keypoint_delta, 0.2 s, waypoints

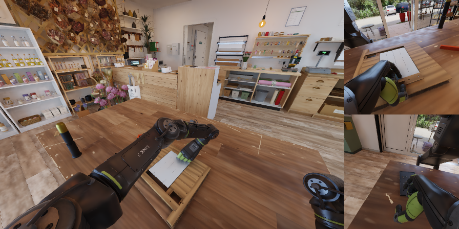R 426 489 35, 36 88 -30, -66 1 -75, 32, tips 15 15 109, 16 79 109, 6 43 74, -10 41 66, -21 39 60. L 48 529 472, -38 88 31, 65 1 76, 10, tips 17 -29 107, 18 -65 108, 6 -44 73, -10 -40 66, -21 -39 59. Base. Head 35 29. Camera 558, 0 48 88, 100 0 0

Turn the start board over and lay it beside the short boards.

R500500500497500497503500503t500499500i500500500m500500500r500500500l500500500 L502500502503500503497500496t500501500i500500500m500500501r500500499l500500500 B500500500
